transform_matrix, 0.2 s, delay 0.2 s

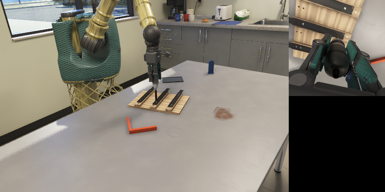R 539 -573 939, 3 1 -100, -28 -96 -2, 33. Base. Camera 678 -1735 1374, -16 89 -42, 99 15 -6
matrix: 0.959 -0.280 0.030 0.539 -0.281 -0.960 0.015 -0.573 0.025 -0.022 -0.999 0.939; gripper: 0.033
base: 0.000 0.000 0.000

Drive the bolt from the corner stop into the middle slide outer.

matrix: 0.960 -0.280 0.030 0.538 -0.281 -0.959 0.024 -0.573 0.022 -0.031 -0.999 0.938; gripper: 0.023
